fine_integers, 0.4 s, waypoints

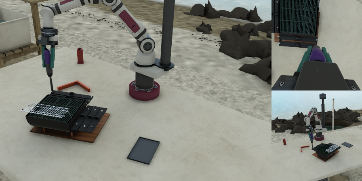R 421 -253 236, 23 11 -97, 43 -90 -1, 29. Camera 1178 902 839, -68 -55 -49, -64 77 1
42098,-25259,23633,-29825,-6684,-3823,2926

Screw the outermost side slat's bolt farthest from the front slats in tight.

41727,-25191,23636,-29821,-6687,-3797,18
